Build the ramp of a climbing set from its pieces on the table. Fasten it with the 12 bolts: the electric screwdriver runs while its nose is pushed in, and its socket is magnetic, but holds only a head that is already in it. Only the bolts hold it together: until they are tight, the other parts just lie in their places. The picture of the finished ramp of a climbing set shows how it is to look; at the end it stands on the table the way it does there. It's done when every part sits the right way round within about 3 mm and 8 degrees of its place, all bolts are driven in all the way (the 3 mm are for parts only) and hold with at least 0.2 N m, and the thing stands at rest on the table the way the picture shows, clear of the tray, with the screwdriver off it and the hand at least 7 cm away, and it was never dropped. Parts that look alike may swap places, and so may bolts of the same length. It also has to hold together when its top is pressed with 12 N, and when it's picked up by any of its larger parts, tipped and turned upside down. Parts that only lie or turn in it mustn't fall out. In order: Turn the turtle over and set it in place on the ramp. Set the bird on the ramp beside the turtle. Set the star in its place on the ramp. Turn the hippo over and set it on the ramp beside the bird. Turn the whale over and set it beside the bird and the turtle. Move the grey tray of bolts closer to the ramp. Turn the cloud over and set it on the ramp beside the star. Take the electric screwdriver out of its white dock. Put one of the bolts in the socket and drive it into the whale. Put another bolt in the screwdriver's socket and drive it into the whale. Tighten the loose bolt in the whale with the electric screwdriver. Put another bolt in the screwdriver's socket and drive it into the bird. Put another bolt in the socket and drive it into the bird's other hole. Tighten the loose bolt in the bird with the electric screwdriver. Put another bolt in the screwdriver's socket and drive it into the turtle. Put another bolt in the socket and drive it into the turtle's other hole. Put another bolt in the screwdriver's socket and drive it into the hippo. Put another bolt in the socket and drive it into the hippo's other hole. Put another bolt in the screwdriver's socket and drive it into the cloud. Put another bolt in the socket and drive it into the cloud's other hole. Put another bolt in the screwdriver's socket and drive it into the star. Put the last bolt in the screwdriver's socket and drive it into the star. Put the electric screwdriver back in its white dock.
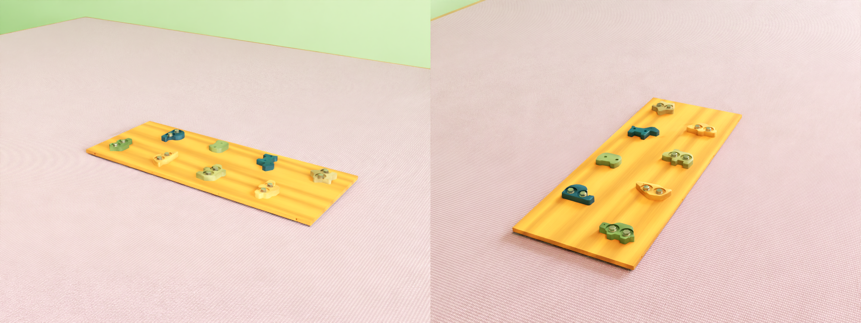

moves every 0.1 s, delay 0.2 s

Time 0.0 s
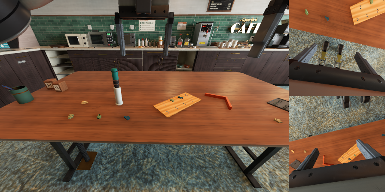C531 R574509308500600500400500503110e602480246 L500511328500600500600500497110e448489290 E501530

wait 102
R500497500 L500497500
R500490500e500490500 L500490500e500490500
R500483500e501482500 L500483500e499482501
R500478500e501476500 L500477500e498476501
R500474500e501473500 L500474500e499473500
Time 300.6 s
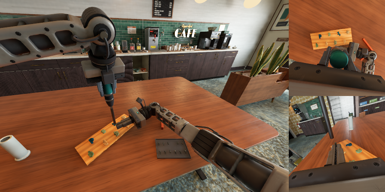C531 R467592335414509450450500587003e553578302 L465547335482593531586500550033e413509283 E490531

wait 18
R500499499
R499497497
R498495495
R498494495
R499494496
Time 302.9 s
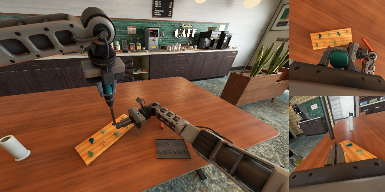C531 R467591334414509450450500587003e554578302 L465547335482593531586500550033e413509283 E490531

R500493498
R500493500
R500493501
R500494500 L500499500
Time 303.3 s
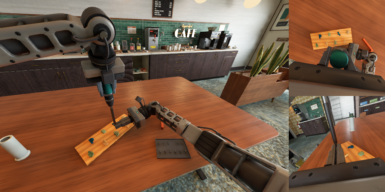C531 R466588332414510450450500587003e556579301 L465547335482593531586500550033e413509283 E490531

R500494500
R500494500
hold
hold
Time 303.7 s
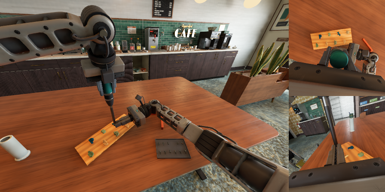C531 R466586332414510450450501587003e556578302 L465546335482593531586500550033e413509283 E490531

hold
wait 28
R499498499500500501514
R499500500500500501507
R500502500
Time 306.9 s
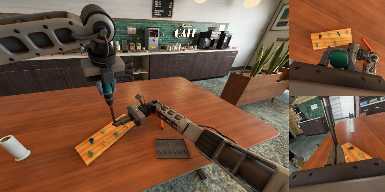C531 R466586332414510450450500587003e556578302 L465546335482593531586500550033e414509283 E490531

R501506500
R501506500
R501506500
R502505501
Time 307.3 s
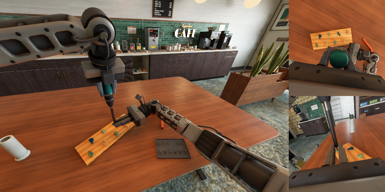C531 R466586332414509450450500587011e556578302 L465547335482593531586500550033e413509283 E490531

R506505504
R511505506501500499500
R519503508510499496500
R526501510520498492500
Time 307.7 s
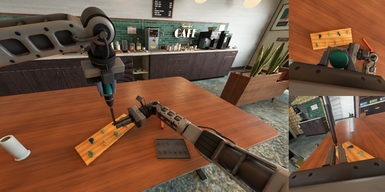C531 R467588333414509450450500587009e556579301 L465547335482593531586499550033e413509283 E490531

R532505504527495488500 L497501499
R536511495531492485500 L493503499
R541514489533490484500 L482509498
R545516486533487483500 L471514496501500501500
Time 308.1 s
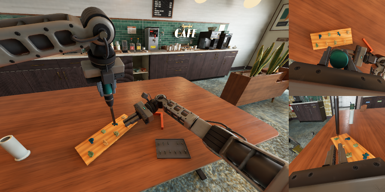C531 R478590336418532453446483582009e565574303 L464547335482593531586500550033e413510283 E490531

R546516485532484481500 L462518495
R546514486530482480500 L458521495e467512480
R547513486528480479500 L459522495500500500500
R548512485526478477500 L462522496501500501500
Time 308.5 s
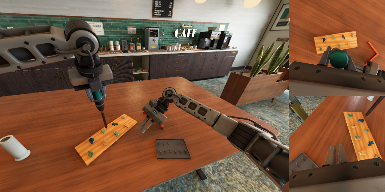C531 R497597331440573466425464556009e583568301 L453553334482593532586500550033e403514278 E490531

R547510485523477476500 L470519497
R545510487520477476500 L481515498
R535512491514482481500 L491513499
R523513494508489487500 L498512499
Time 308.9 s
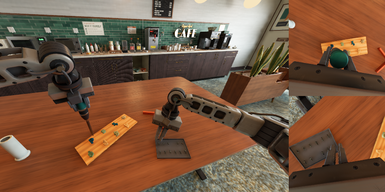C531 R519602324478597488403480515009e594560298 L436563332481592533586500550033e391520269 E490531

R511515496503495493500 L500508499
R503515498
R500510499
hold
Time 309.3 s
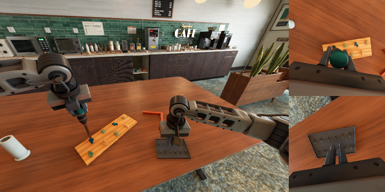C531 R530608321500600501400500494009e598558297 L434568332481592533586500550033e389522268 E490531

hold
hold
hold
hold
hold
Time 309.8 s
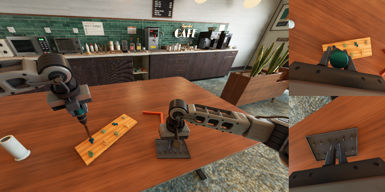C531 R530610321500600500400500494009e597559296 L434568332481592533586500550033e389522268 E490531

hold
hold
hold
hold
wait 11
